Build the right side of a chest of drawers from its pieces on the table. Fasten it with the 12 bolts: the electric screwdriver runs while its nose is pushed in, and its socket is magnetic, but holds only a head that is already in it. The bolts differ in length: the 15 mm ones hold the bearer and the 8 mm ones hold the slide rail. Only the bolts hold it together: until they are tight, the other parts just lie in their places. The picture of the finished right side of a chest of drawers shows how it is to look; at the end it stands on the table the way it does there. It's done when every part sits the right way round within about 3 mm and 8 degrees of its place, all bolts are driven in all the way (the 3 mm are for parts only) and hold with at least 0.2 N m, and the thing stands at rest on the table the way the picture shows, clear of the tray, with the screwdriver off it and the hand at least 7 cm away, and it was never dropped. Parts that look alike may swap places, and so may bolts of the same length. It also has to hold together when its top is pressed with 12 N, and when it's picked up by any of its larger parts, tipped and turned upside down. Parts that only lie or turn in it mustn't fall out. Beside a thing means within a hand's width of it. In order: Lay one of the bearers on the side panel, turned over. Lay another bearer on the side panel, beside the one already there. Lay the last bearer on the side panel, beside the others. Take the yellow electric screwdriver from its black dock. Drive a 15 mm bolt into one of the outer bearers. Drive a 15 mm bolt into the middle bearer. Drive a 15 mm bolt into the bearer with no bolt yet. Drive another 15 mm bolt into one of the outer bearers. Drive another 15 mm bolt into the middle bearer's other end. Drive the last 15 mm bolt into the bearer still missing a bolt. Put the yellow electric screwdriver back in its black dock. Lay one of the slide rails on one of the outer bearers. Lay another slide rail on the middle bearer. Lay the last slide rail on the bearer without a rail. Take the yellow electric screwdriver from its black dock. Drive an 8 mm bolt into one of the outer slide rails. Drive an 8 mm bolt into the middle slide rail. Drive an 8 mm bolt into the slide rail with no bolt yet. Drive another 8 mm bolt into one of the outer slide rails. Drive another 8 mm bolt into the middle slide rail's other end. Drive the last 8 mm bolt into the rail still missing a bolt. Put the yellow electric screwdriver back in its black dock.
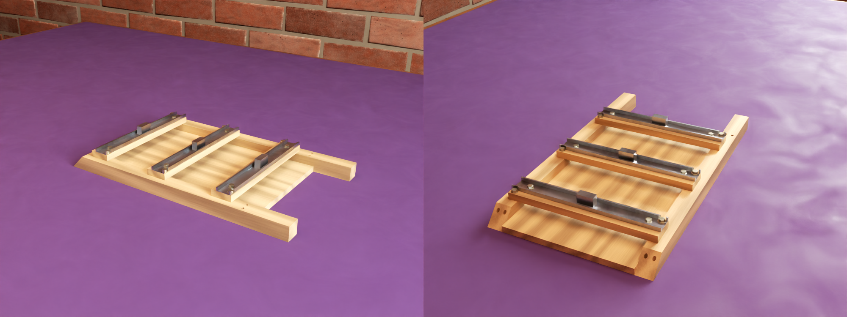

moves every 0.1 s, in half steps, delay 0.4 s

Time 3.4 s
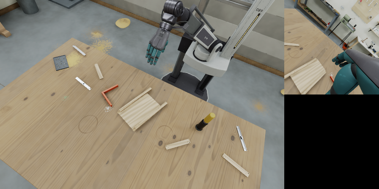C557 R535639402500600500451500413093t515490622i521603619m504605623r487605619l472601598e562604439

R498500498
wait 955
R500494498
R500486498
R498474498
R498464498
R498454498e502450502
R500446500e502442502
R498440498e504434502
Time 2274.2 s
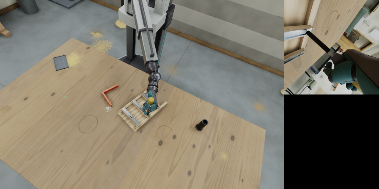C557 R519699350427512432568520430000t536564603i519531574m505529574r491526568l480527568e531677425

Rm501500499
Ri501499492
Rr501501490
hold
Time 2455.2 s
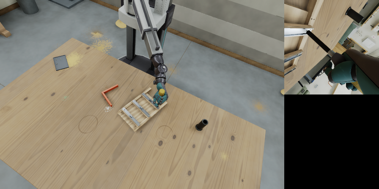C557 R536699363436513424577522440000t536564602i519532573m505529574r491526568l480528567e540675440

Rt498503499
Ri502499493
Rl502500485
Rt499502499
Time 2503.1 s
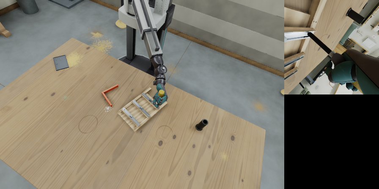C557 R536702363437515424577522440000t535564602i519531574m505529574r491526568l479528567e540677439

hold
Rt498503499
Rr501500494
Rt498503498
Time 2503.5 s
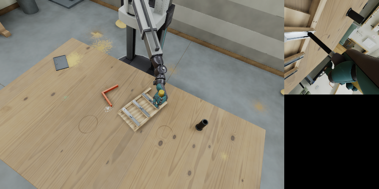C557 R536702363437515424577522440000t535564602i519532573m505529574r491526568l479528567e540677439

hold
Rt497504498i501499492
R496500500
R498492498500500502500l503500483
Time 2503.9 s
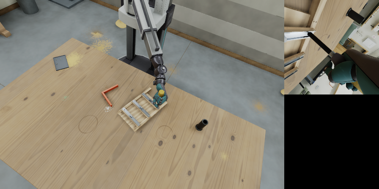C557 R536702363437515424577522440000t535564602i519532573m505529574r492526568l479528567e540676439

R505494490507500512500
R517500481517498521500
R523504475524498527500
R525508474524498529500t497504498r500500494
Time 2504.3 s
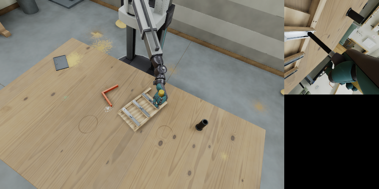C557 R536701363437516424577522440000t535565602i519532573m505529574r492526568l479528567e539676439

R525510476524500527500
R523512477524500527500
R515506481517500517500i502498493
R507496490
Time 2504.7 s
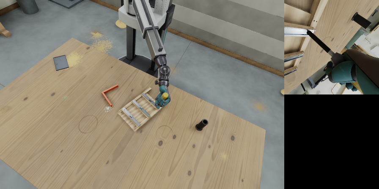C557 R541701359435516426572544446000t535565602i519532573m505529574r492526568l480527567e546672432

R502488494t498504497r500500494
R502482494
R500486496
Rt497504498
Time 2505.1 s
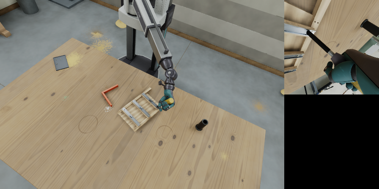C557 R544703355433517428565559453000t534565602i519532574m505529574r492526568l480527567e552669425

Rl503501484
hold
hold
Ri501498492
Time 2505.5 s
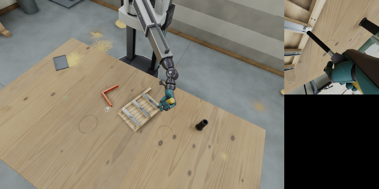C557 R545700355433516428565558452000t535565601i519532574m505529574r492526568l480527567e553668425

hold
hold
Rr499500494
hold
hold
hold
hold
hold
Rr500501494
hold
hold
Rt498504498
hold
hold
hold
Rr500500494
Rt498504498
Rl503501485
hold
Rr501501494
Rt499504498
hold
Rl502501485
Rt498504497r500500494
hold
hold
hold
Rr499500494
Ri501499491
hold
hold
hold
Rt498503499
hold
hold
hold
hold
Rr500500493
hold
Rt499503498
hold
Ri501498492
hold
Rr501501494
hold
Rl503501485
hold
hold
hold
Rr499500493
hold
hold
hold
hold
hold
Rt498503499
Rl502500485
hold
hold
Ri500499492
Rt498503498
hold
Rr500501494l503501485
Rt498503498
hold
Ri501498492
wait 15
Rt498502499
hold
Rr501500493
hold
Rl502501485
hold
Rr500500493
Rt499503499
hold
hold
hold
Ri501499492r499500493
hold
Rt498504498
hold
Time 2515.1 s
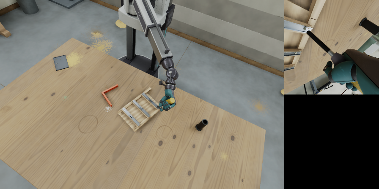C557 R545700355433516428565558452000t536565601i519532573m505529574r492526568l480528567e553668425

hold
hold
hold
Rt498504497
Rr500501494
hold
hold
hold
Rl503501485
hold
Rr501500493
Rt498503499
hold
hold
hold
Rr500500494
hold
hold
hold
Rr499500494
hold
Rl502501485
Ri502499493
hold
hold
hold
Rt498503498i501499492
hold
hold
Rr500501493
hold
hold
hold
hold
hold
Ri500499492
Rr501501494
hold
hold
hold
Rr500500493
Rt499503499i501498492
hold
hold
hold
Rr499500494
hold
Rt498503498
hold
hold
Rt498503498
hold
hold
Rr500500493
hold
hold
hold
hold
Rl503501485
hold
Rr501501494
hold
hold
hold
hold
hold
Rr500500493
hold
Rr499500493l502500485
hold
hold
hold
hold
Rt498502499
hold
hold
Rl503501485
Ri501499493
Rr500500494
hold
Rt499503499
hold
hold
hold
hold
hold
Rr501501493
hold
hold
hold
hold
hold
Rr500500494
Rt498504498
Rr499500494
hold
hold
Rl502500485
hold
hold
Ri501499492
hold
hold
hold
Rl503501485
hold
hold
Rr500501493
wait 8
Rt497503498
hold
hold
Rr501500494
hold
hold
hold
Rt498503498r500500493
hold
hold
Rl502500485
hold
Rt499502499
Rr499500494
hold
hold
hold
R500490500
R502476500t498502500l503501485
R502466498
R500462494
R500468494
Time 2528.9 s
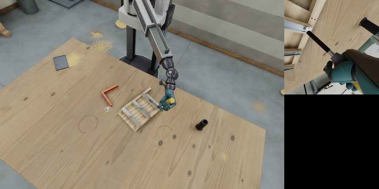C557 R545700355433516428565558452000t536565601i519531573m505529574r491526568l480527567e553667425

Rr500501494
Rt498503498
hold
hold
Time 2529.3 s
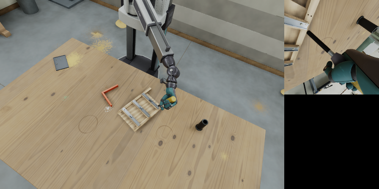C557 R546694354433516428566558452000t536565602i519531573m505529574r491526568l480528567e553661424

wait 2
Rr501500493
hold
B500496500
B500484500
Ri500498493 B500469500
B501455499
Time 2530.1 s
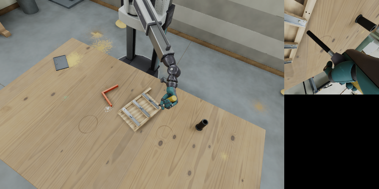C557 R546693354433516428565558452000t536565602i519531573m505529574r492526568l480528567e553661424

Rr500501493 B501448499
Rt499503498 B501447500
R502500498l502501485 B501453500
Rr499500493 B500463500
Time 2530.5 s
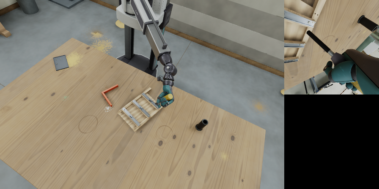C557 R535693359433516428565558452000t536565602i519531574m505529574r492526568l480528567e543661430

Ri501499493 B500480500
hold
hold
hold
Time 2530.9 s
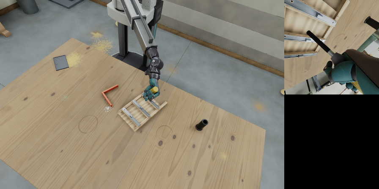C557 R518693369433516428566558452000t536565601i519531574m505529574r492526568l480528567e526661439

hold
hold
Rt498504499
hold
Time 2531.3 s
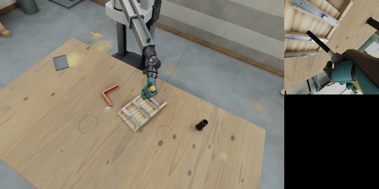C557 R517693369433516428565558452000t536565601i519531574m505529574r491526568l480528567e525661440

Rr500501494
hold
hold
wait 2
Rr501500493
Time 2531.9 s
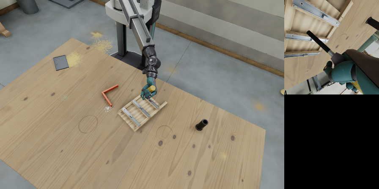C557 R517693369433516428565558452000t536565602i519531574m505529574r492526568l480528567e525661440

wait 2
Rt498503497
R483496511500506500500
R460492526498514500500
R438488540496522500500r500500493
R429484548496526500500i501499492
R421484555494530500500
R413486559494532500500
R407490558494534502500r499500494
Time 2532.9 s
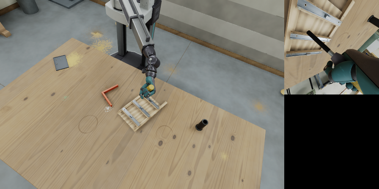C557 R511692373428514432562558447000t536566601i519531574m505529574r492526568l480528567e522661444

R407494556494534502500t498502499
R407494556494534502500
R407492558494534502500t498502500l503501485
R405492560494534502500
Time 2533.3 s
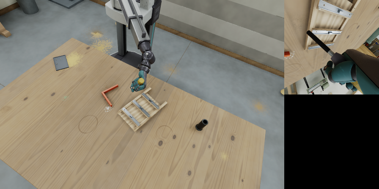C557 R494689385415511448549556433000t536566601i519531573m505529574r492526568l480528567e515660452

R404494562494534500500
R403496560494534500500
R402496562494536502500
R404496562494536502500r500501494
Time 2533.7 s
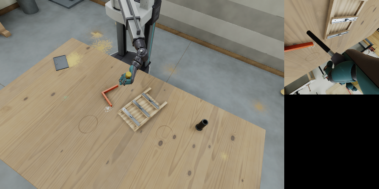C557 R475687398405507469530553421000t536565601i519531573m505529574r491526568l480528567e506661458

R409494560494534502500t498503498
R411494559494534502500
R406498562492534500500
R400500562492534500500
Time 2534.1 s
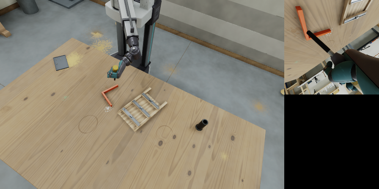C557 R454686412400505492509549413000t536565602i519531573m505529574r491526568l480528567e495662462

R399500558494534502500
R405500556494534502500r501500493l502500485
R407500556494534500500
R409502558494534500500
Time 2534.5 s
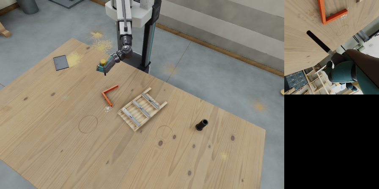C557 R435686426401504515488544411000t536565602i519531573m505529574r491526568l480528567e483662465

R409504558492534500500
R405506560492534502500
R401508560494532502500
R401508560494532500500r500500494
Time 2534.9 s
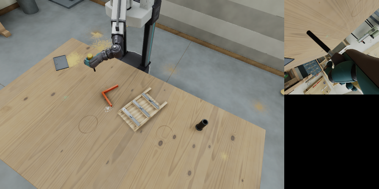C557 R416686438408503538466540415000t536565602i519531573m505529574r492526568l480527567e469664466

R399508560492534500500l503501485
R401510560492534500500
R399514560492532500500
R399516558494532502500r499500493
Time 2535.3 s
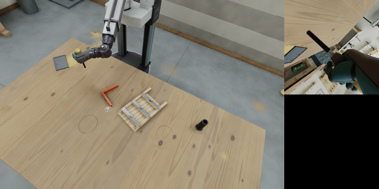C557 R397687452419504559446535423000t536565602i519531573m505529574r492526568l480527567e453666467

R399516558494532502500t499503498
R399518560492532500500
R402518562492532500500
R402518562492530502500
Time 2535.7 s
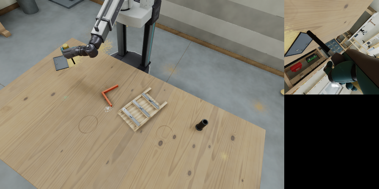C557 R377690465435507576429530437000t536565602i519531573m505529574r492526568l480528567e433668467

R403520558492530502500r500501494
R415522553494526500500
R431526544494522500500
R452530531496516500500i502498493l502501485
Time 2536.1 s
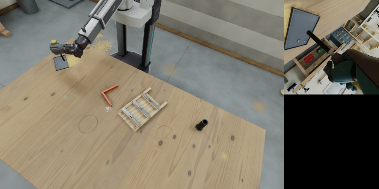C557 R357693478455509589415526454000t536565601i519531573m505529574r491526568l480528567e411671468

R471536518496508500500
R484530507498504500500t498502500
Rt498501500
Rt498500500i501499493
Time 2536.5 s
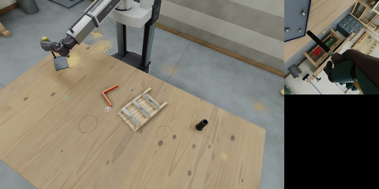C557 R341698489472512595408524469000t536565601i519531573m505529574r492526568l480528567e393676469

R500500500498498498500
hold
R500500500498500500500i500499492
Rt497502500
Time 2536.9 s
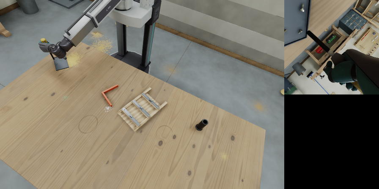C557 R339703491475513596407523472000t537565602i520531574m505529574r492526568l480528567e391679469

R498498500498500500500
Rt497502500
Rt497503499
Rt498502499
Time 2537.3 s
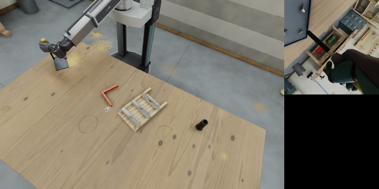C557 R339703491474513596407523472000t536564602i519531574m505529574r491526568l480528567e391679470

hold
Rt499501499
Rr501500493
hold
hold
hold
Rt498502499
Rr500501493
Rt498503499
Ri501500493
hold
Rt498502499
Rt499501499
Ri502499493r499500494
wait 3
Rt498502500
Rt497502500
Ri501499492
hold
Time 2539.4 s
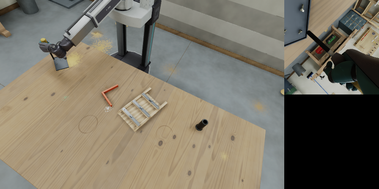C557 R339703491474513596407523471000t535564602i519532573m505529574r492526568l480528567e391679470

Rt497503499
Rr500501493
Rt498502499
Rt499501499i501499492
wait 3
Rt498502499
Ri500499492r501501494l503501484
Rt497502499
hold
Rt497503499
Rt498502499
Rt499501499r500500493
hold
Rt499501500i501499493
Rr499500494
hold
Rl502500485
Rt498503499i502499493
hold
Rt498503498
Rt498502499
Rt499501499
hold
Rr500501494l503501485
Rt498502499
hold
Ri501499493
Rt497503499
hold
R502500500r501500493
R506500502
R510498503t498501499i500499492
R512498505t499501499
R510500505
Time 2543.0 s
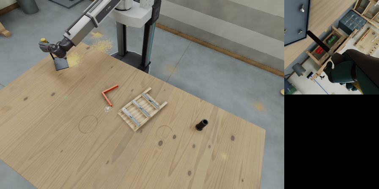C557 R339703491474513596407523471000t536564602i519531574m505529574r492526568l480528567e391679470

R506502504r500501493
R504500500
R502500500t498502500
Ri501499493
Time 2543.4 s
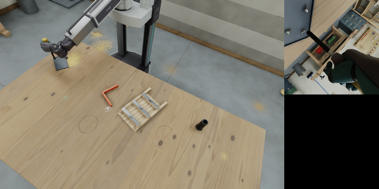C557 R341703492474513596407523471000t536564602i519531573m505529574r492526568l480528567e393679471

Rr499500494l502500485
hold
hold
hold
Rt499501499
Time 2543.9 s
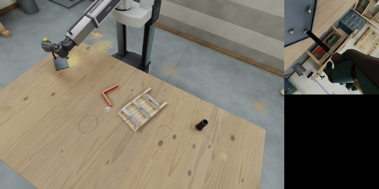C557 R342704492474513596407523471000t535564602i519531574m505529574r491526568l480528567e394679471

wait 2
Rt498502499
hold
Rl503501485
Rt498503499
Rt497503498r500501494
hold
Rt498502499
R500502500t499501500
R500504500
R498504498i502499493r501501493
R498502498
hold
R500502500
Rt498502499r500500493
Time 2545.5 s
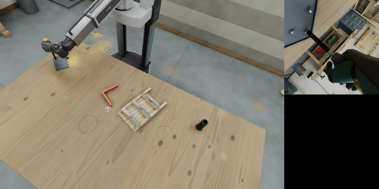C557 R342704492474513596407523471000t536564602i519531573m505529574r492526568l480528567e394680471

R498504500i501499493
R498504500t497502499
R500500500l502500485
Rt498502499r499500493
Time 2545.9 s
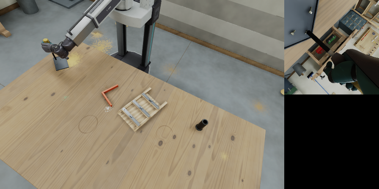C557 R342705492474513596407523471000t536564602i519531574m505529574r492526568l480528567e394680471

R498498498
hold
hold
Rt499501500
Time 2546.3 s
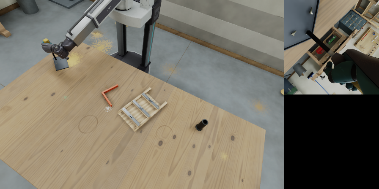C557 R342705492474514596407523471000t535564602i519531574m505529574r492526568l480527567e394680471

Rr500501494
Ri500500493
Rt498502499l503501485
hold
Rt497503499
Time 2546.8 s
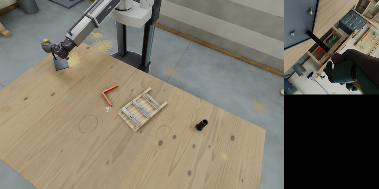C557 R342705492474513596407523471000t536564603i519531574m505529574r491526568l480527567e394680471

hold
R498500500t497503498
R494502500498490500500t499502499
R490502503498480500500t499501499i501499493
R488502505498474500500
R486500505500474500500
R486500503500474500500
R488502503500474500500i502499493r501500493
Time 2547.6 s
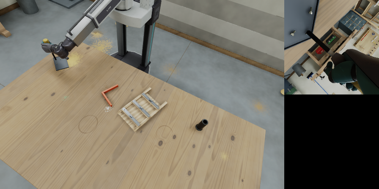C557 R341705492470514594408523467000t535565602i519532574m505529574r491526568l480528567e395680474

R488502503500472500500t498502499
R488500503500472500500l502501485
R488500501500472500500t498503499
R488500501500474500500
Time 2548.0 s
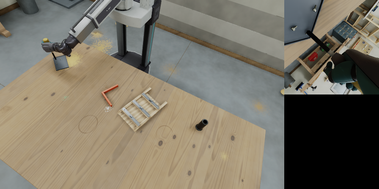C557 R338705492453514587416522451000t535564602i519532574m505529574r491526568l480528567e398680482

R492500500500484500500t498502499
R496500500r500500494
Rt499501499
hold
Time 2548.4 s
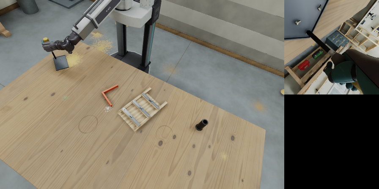C557 R335705492437514576427522435000t535564602i519532574m505529574r492526568l480528567e401679490

Rr499501493
Rt498502500i501499493
hold
Rt497502499
Rt497503499
Ri500499492
